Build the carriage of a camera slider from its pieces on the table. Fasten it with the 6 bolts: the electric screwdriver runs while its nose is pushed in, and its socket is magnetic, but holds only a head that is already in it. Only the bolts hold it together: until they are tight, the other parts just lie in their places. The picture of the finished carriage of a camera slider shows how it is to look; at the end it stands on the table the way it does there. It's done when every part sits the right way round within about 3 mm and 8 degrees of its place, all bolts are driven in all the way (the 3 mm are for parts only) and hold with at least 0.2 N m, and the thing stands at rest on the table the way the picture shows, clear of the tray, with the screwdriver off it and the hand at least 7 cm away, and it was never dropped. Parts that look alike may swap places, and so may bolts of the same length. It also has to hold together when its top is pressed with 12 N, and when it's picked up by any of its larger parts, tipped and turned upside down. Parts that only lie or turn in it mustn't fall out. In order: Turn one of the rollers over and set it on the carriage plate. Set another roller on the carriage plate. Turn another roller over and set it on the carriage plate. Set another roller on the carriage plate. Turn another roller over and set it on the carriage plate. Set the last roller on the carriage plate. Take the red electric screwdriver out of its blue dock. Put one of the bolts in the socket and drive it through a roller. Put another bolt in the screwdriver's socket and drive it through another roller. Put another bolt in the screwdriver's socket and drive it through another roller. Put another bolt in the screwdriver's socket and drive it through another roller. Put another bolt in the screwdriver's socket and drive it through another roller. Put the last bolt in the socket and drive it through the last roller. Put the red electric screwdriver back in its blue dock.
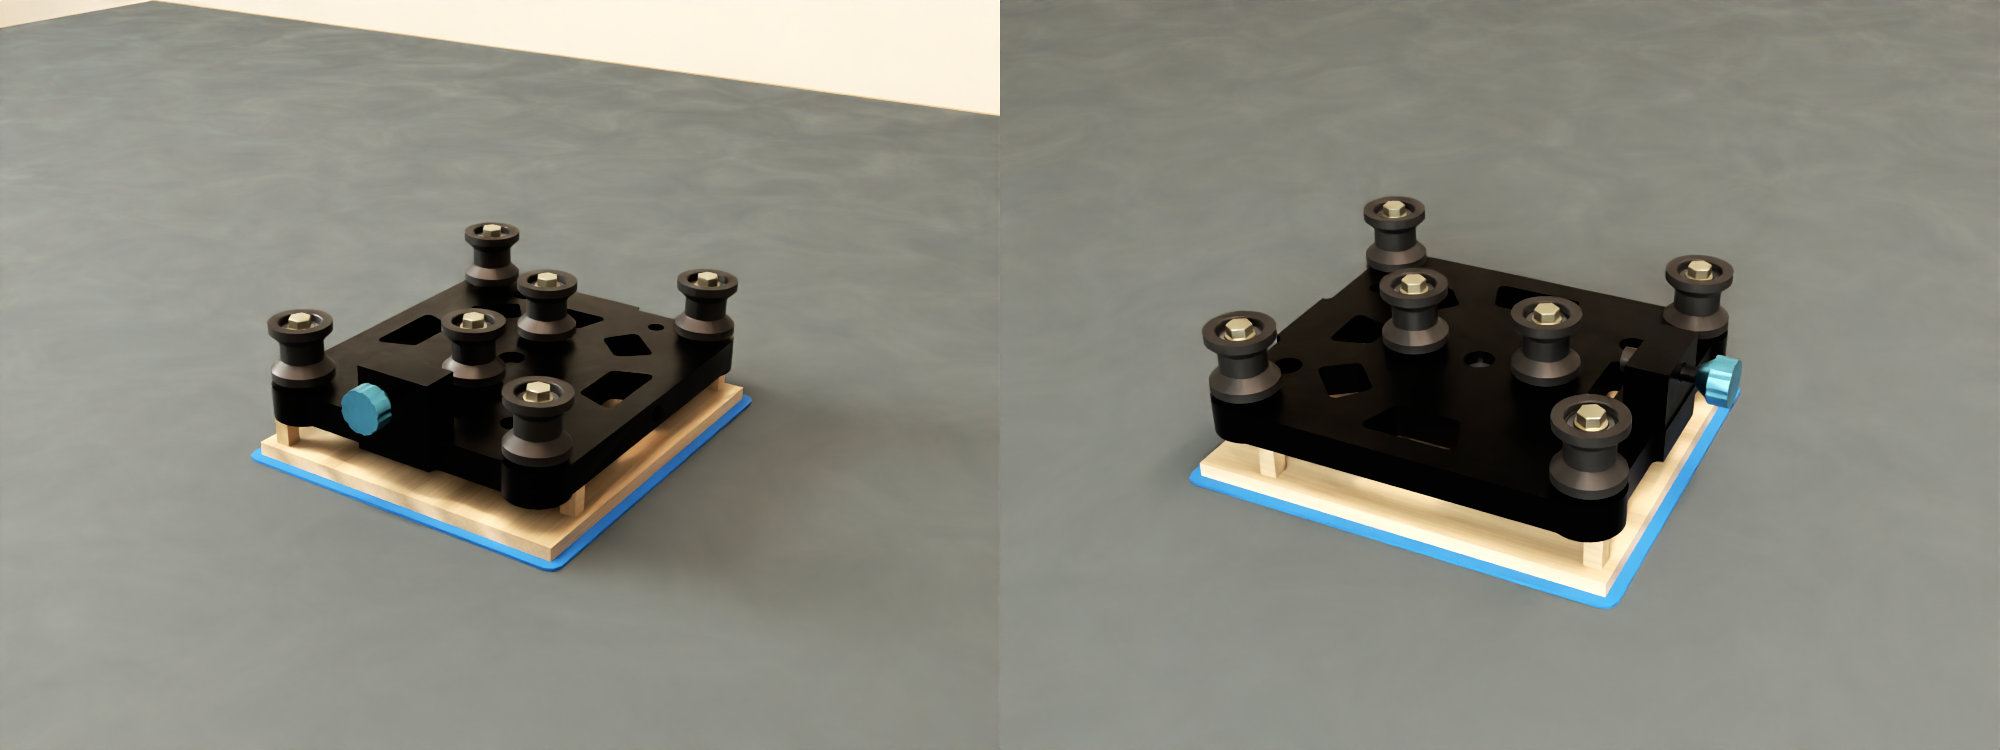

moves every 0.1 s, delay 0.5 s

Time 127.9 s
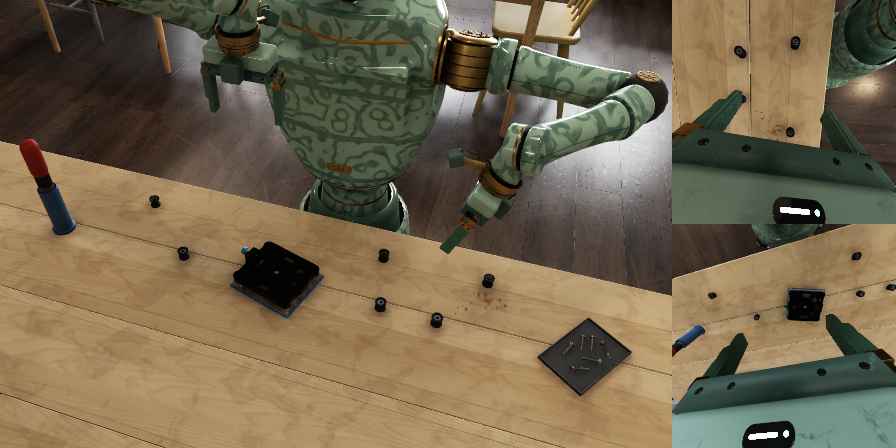C545 R463649460501600502596500471110e403604496 L562698437469595506546509588110e639645474

L517503498499500492500
L513502499499500494500
L508500500499500496500
hold
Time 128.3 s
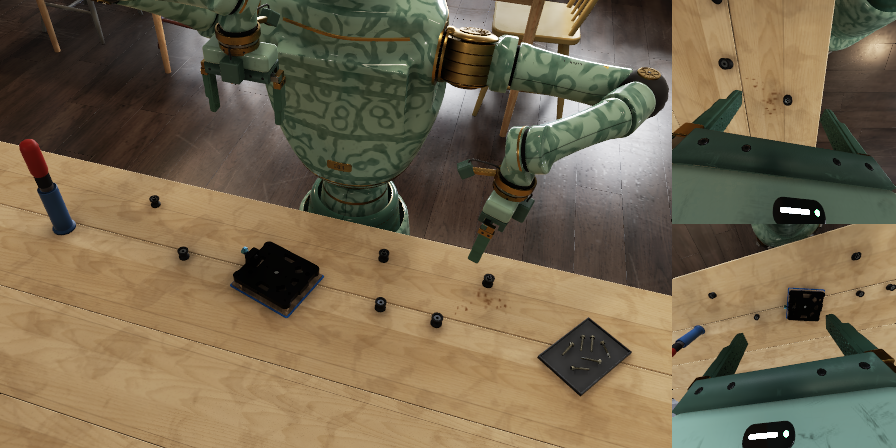C545 R463649460501600501596500471110e403603497 L577702436490599502552504586110e640644477

L501500500
hold
hold
L500499501
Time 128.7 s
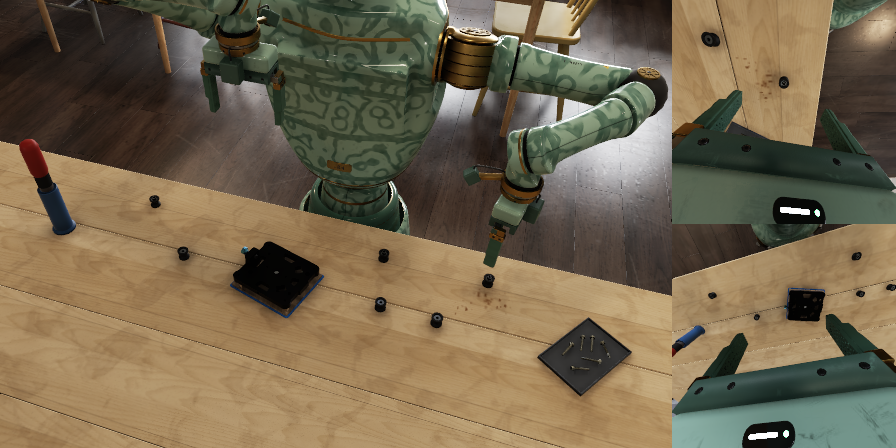C545 R463649460501600502596500471110e403603497 L584703435500600500552500585110e640645478

hold
hold
hold
hold
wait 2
